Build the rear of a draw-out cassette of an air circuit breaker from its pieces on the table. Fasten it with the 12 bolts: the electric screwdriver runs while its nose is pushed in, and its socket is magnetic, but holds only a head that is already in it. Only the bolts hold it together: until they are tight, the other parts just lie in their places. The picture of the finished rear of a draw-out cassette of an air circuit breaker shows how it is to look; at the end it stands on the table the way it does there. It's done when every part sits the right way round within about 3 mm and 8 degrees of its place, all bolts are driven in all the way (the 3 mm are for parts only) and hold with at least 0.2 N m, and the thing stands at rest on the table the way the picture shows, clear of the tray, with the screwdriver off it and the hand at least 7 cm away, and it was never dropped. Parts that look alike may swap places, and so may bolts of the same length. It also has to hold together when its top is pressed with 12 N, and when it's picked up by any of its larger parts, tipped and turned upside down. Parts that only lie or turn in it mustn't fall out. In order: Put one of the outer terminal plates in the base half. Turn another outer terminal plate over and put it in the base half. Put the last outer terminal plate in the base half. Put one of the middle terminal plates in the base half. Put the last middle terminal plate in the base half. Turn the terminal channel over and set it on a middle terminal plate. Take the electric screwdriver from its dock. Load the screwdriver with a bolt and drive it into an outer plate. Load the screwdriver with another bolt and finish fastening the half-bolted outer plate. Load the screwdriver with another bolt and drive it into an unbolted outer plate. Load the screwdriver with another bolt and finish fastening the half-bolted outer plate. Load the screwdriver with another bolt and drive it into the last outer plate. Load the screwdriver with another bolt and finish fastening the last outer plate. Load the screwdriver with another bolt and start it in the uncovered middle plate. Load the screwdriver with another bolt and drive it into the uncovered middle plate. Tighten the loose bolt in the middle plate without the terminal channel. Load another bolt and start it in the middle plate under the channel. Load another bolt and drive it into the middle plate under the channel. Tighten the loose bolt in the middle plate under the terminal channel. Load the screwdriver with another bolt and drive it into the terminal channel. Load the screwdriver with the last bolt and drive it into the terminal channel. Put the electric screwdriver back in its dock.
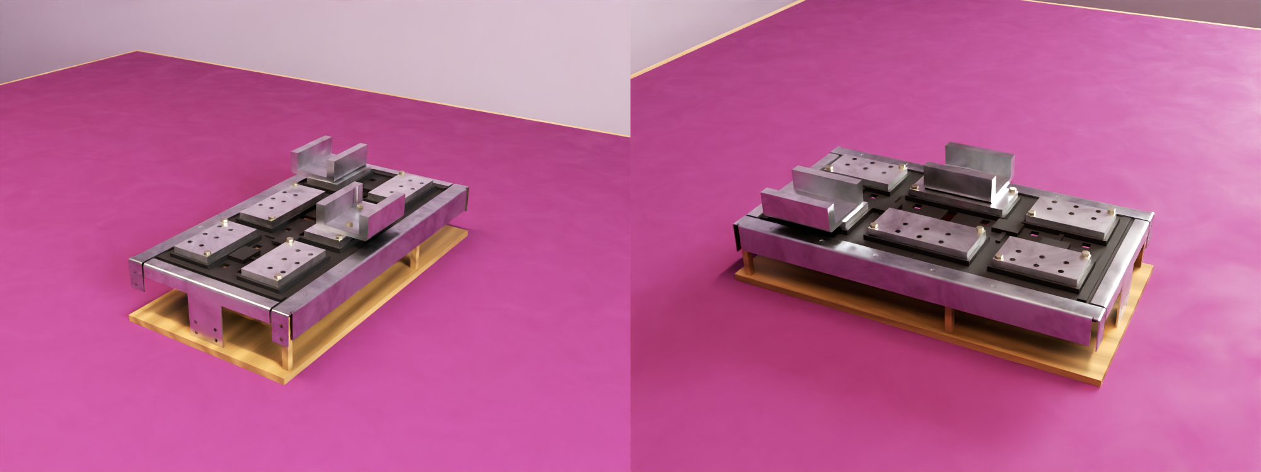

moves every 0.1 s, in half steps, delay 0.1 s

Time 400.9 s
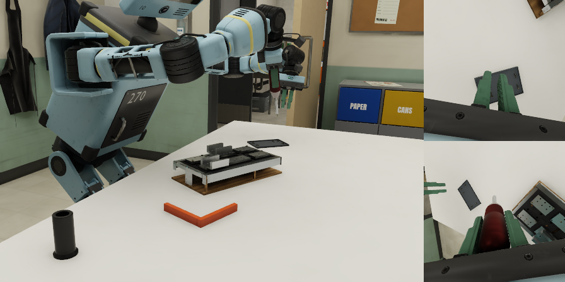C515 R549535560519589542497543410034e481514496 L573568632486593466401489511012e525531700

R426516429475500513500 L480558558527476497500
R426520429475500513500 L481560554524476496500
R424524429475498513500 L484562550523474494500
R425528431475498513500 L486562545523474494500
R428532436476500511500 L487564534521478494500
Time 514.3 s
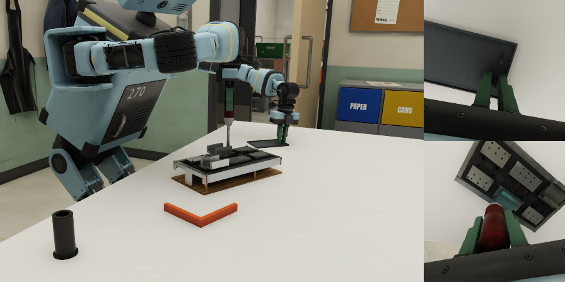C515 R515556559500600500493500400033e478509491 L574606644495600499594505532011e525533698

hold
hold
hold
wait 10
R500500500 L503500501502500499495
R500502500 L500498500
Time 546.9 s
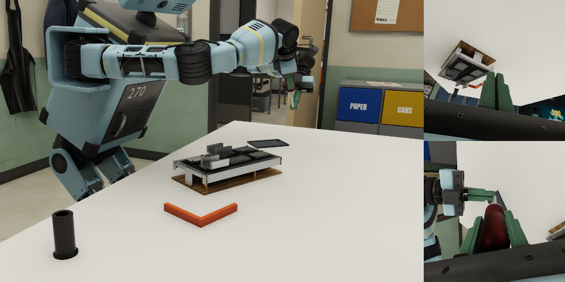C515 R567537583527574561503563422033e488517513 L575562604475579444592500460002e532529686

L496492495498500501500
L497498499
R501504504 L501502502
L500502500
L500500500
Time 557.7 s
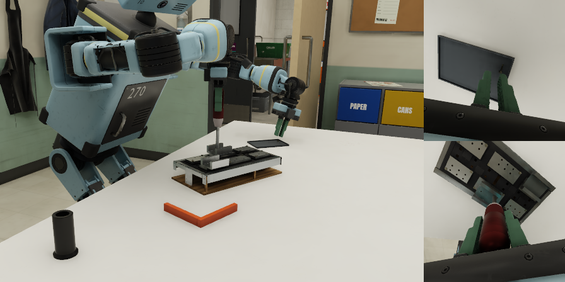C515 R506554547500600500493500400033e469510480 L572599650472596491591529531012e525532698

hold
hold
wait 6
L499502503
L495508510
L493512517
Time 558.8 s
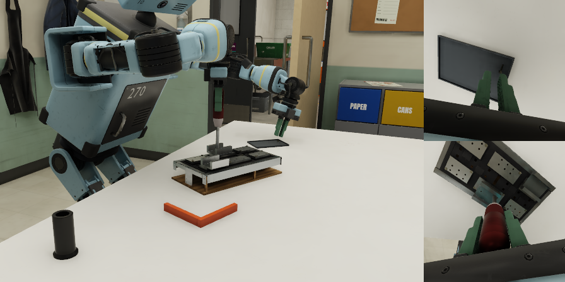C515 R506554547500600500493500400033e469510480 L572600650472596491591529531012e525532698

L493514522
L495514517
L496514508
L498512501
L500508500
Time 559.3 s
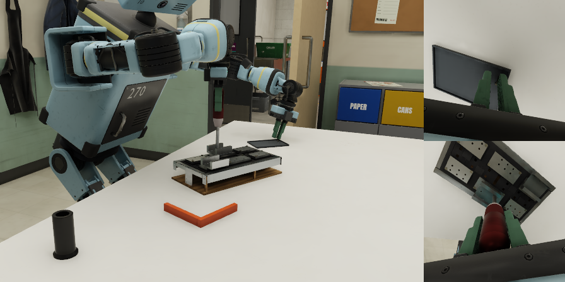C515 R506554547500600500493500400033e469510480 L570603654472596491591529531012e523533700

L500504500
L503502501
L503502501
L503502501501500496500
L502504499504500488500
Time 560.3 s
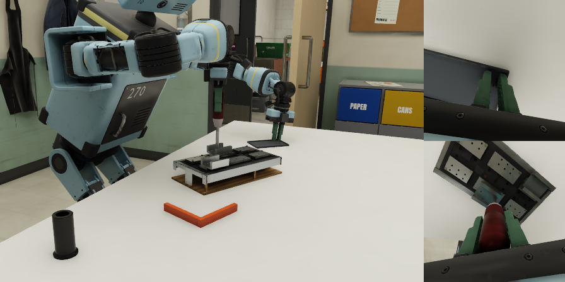C515 R505555547500600500493500400033e469511480 L571606654492600498594508532012e520531705

R500502500 L500502500501500491500
L500500500
hold
hold
L500500500
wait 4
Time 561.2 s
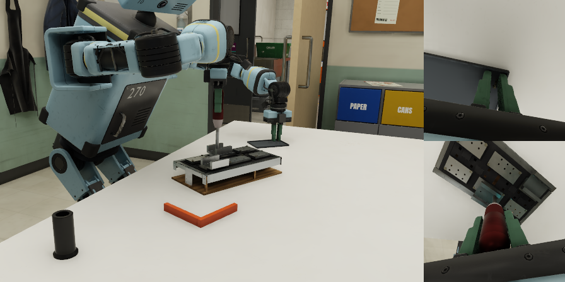C515 R505555547500600500493500400033e469511480 L571606654500600500595500532012e518530707

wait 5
R502500499
R503498501
R506498500
R506498500
hold
R500498500
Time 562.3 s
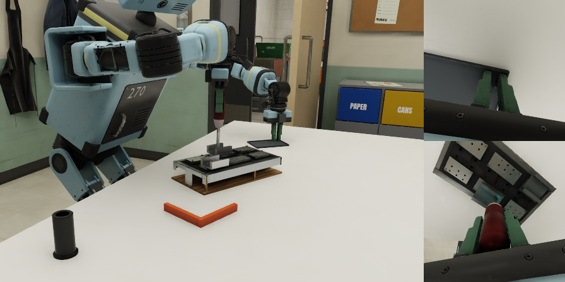C515 R506555547499600500494500400033e469511480 L571606654500600500595500532012e518530707

R494498502
R491498503
hold
R500498500
R505498496
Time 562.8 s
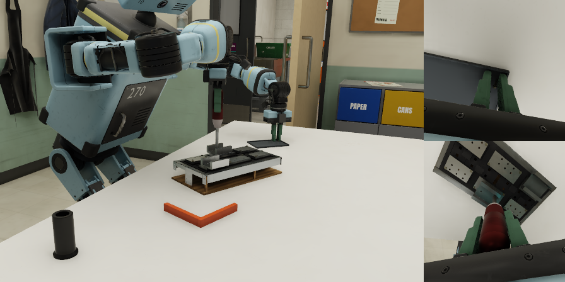C515 R505555547501600500494500400033e469511480 L571606654500600500595500532012e518530707

R506498494e497492499
R504498494
R502498499
R500500506
R499498509
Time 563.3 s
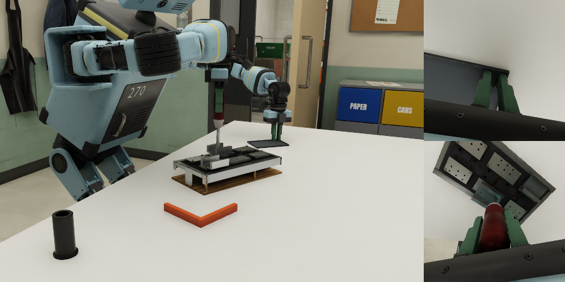C515 R506555546500600501493501400033e468510479 L571606654500600500595500532012e518530707

R499498503
R499500496
hold
hold
R498500501
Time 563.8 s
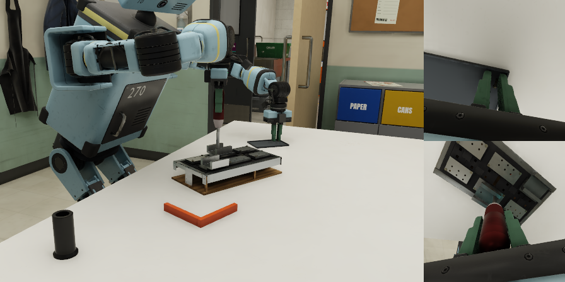C515 R506555547500600501493501400033e468510480 L571606654500600500595500532012e518530707

hold
hold
R500500500
hold
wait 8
R500500500 L500500500502500499495
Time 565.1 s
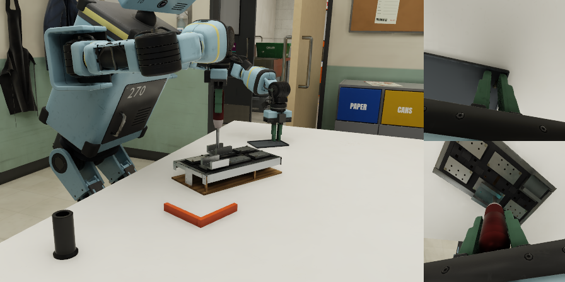C515 R506556547500600500493500400033e469510480 L571606654500600500595500532012e518530707

R501504502 L497498499
R501508502
R501508502
R500508500
R500508500 L501498497
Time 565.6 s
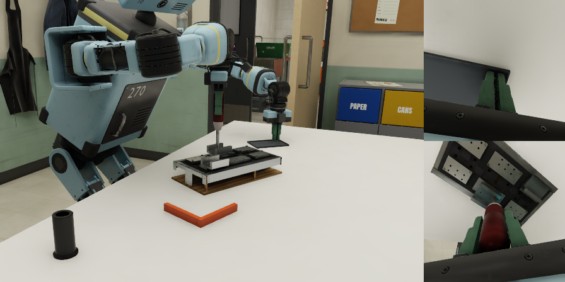C515 R506557547500600500493500400033e469511480 L570606654500600501595500532005e519530707

R500512500 L502500495
hold
R501510502 L502504499
L502506499
L500504500500500500495
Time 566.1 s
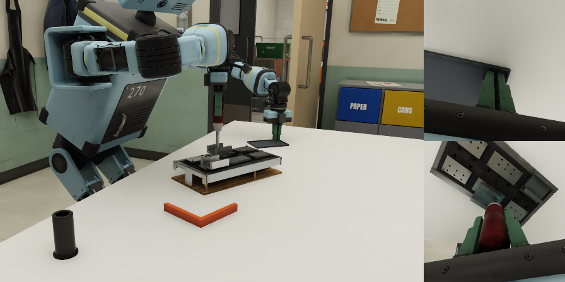C515 R506558547500600500493500400033e469511480 L571606653500600501595500532005e519530706

L500504500
hold
hold
hold
hold
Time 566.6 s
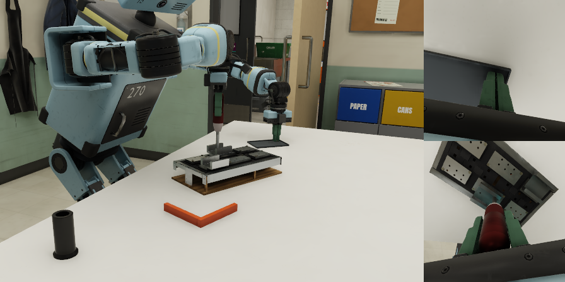C515 R506558547500600499493499400033e469511480 L570606653500600500595500532001e519530706

hold
hold
hold
hold
hold
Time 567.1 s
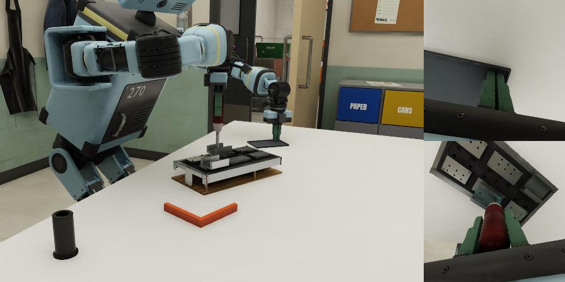C515 R506558547500600499493499400033e469512480 L571606653500600500595500532002e519530706

hold
hold
hold
hold
hold
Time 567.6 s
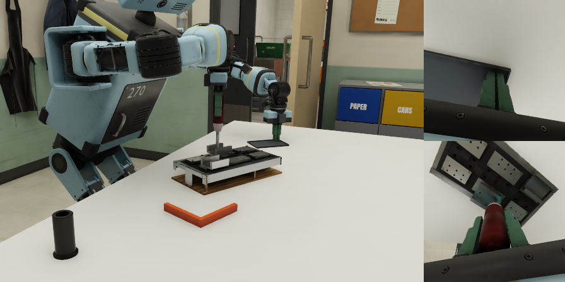C515 R506558547500600499493500400033e469512480 L571606653500600500595500532002e519530706

hold
hold
hold
hold
hold
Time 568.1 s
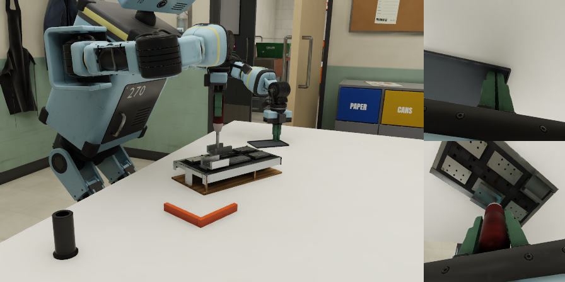C515 R506558547500600499493500400033e469512480 L571606653500600500595500532002e519530706

hold
hold
hold
hold
R500506500 L501500502
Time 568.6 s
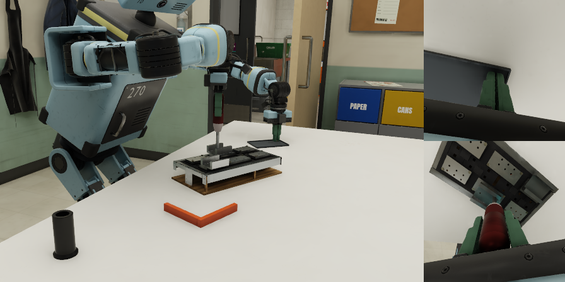C515 R506558547500600499493500400033e469512480 L571606653500600500595500532002e519530706

R500508500 L501496502
R500508500 L501486502
R500508500 L502476499
R500508500 L502474499
L501474502
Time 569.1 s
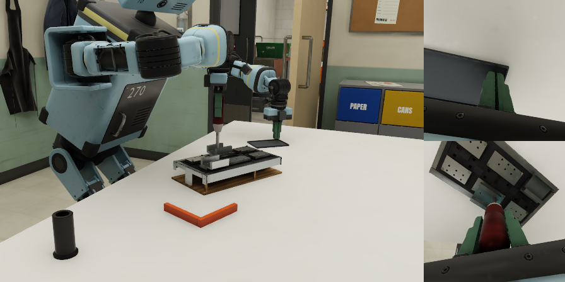C515 R506559547500600500494500400033e469512480 L571602653500600501595500532002e519529707

R500508500 L499478503
L500484500
L502492499
hold
R500508500
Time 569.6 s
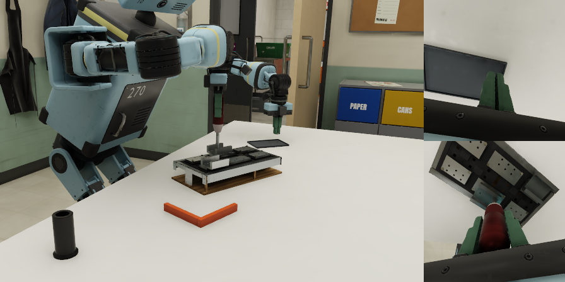C515 R506559547500600500494500400033e469512480 L571598654500600501595500532002e518528707

hold
hold
hold
hold
hold
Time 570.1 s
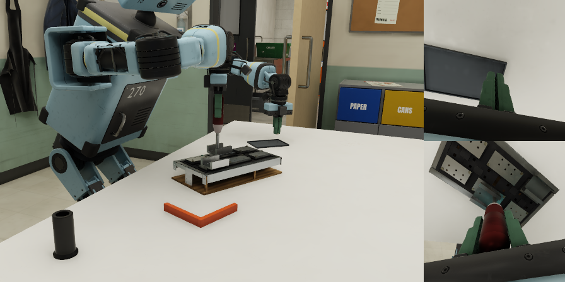C515 R506559547500600500494500400033e469512480 L571598654500600501595500532002e518528707

hold
R500508500
hold
hold
hold
hold
R500508500
hold
R500510500
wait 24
R500508500
R500502500 L502496493496504501500
R499496498 L505492483492508503500
R499486498 L508484469489512504500
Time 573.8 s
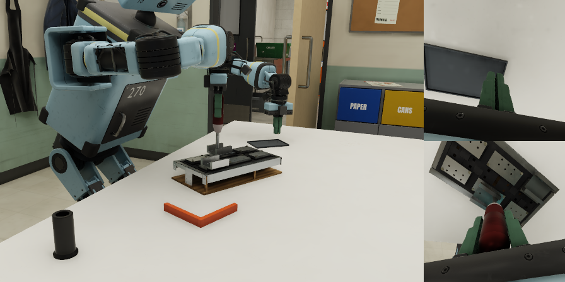C515 R506559547500600500494500400033e469512479 L571597653499600499595501530002e518528707

R500474500 L512478457485516505500
R500458500 L513470447481522507500
R503452501 L513468442477526506500
R512448504504500499500 L513466440474528505500
R527448511509500497500 L513464440474526505500
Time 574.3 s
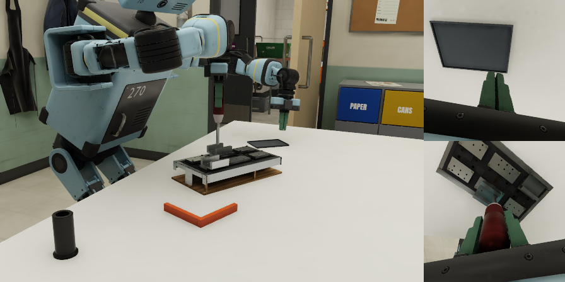C515 R506550547500600501494501400033e469508480 L575590640493598482599509511002e522528702

R547452519514500493500 L510462439473526503500
R563456527520500491500 L508462438473526503500
R578462534523500487500 L506462439473526501500
R590468538527500486500 L506462439472524499500
R593474541527500486500 L504460441472524499500
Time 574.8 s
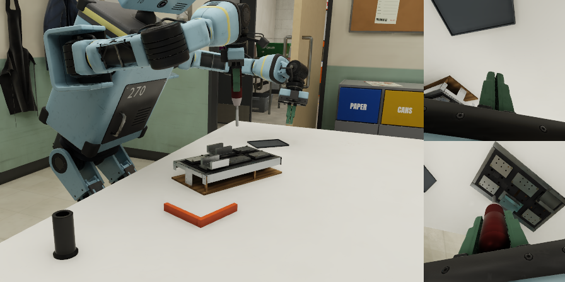C515 R522538554508598518494518402033e472506484 L577580623483591462598511483002e527529695

R596476544529500485500 L501458442472524499500
R595480547529500485500 L496458446474520499500
R594486549527502486500 L496458453478516497500e511494483
R595492551527502486500e531516551 L495462462482514498500
R593496554529500485500 L492470473489510498500
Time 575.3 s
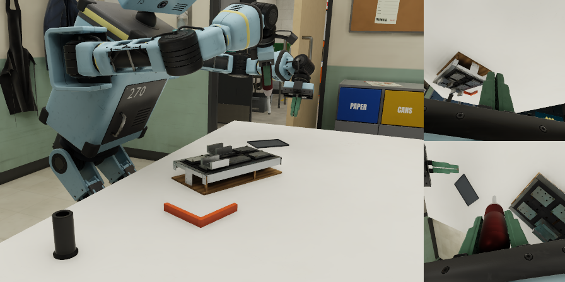C515 R547533567518589542497544410033e480510496 L578569609476580446593502463002e531530688

R583500555527500486500 L494480483493504498500
R568512554524500489500 L495490491
R551514548517500490500
R534516537513502493500
R517512524
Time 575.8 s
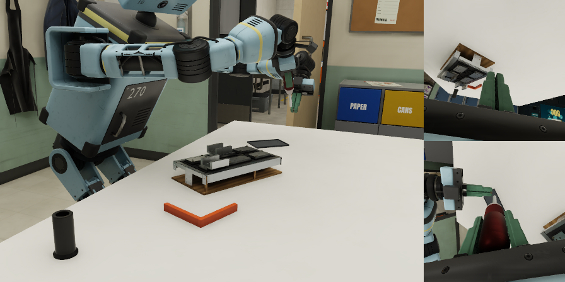C515 R566536581526576560503561421033e487515510 L576565605475578443592500460002e532529687

R507508513
hold
L500498500
hold
hold
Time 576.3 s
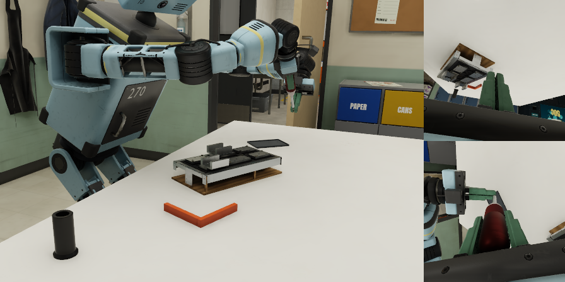C515 R568537584527575561502563422033e488517514 L576565605475578443592500460002e532529687

R500500500502500499500
hold
hold
hold
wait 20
L497496499
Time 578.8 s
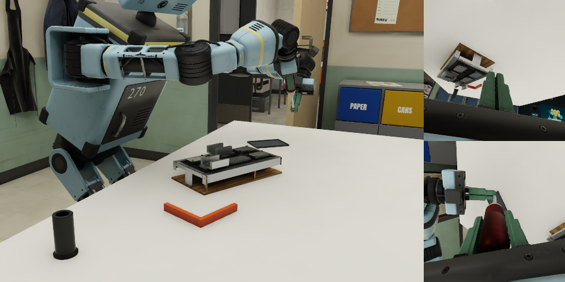C515 R568537584527574561502563422033e488517513 L576565605475578443592500460002e532529687

L496492495
L496490495
L498494494
L499496496
L499496496
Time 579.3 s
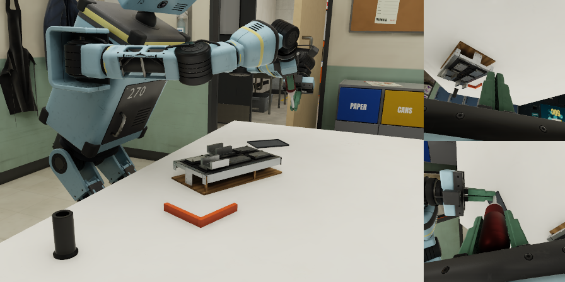C515 R568537583527574561502563422033e488517513 L576563604475578443592500460002e532528687

hold
hold
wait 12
L501496502
hold
L500496500
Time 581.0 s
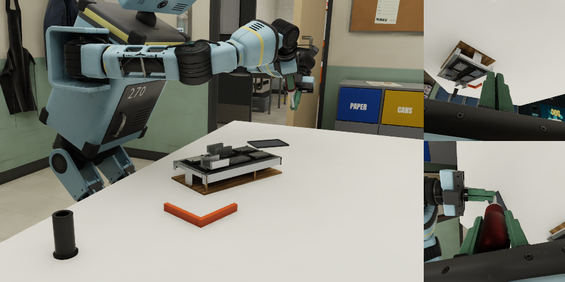C515 R568537583527574561503563423033e488517513 L576563604475579443592500460002e532528686

L499496498
L496494495
L495492493
L495490493
L495490491
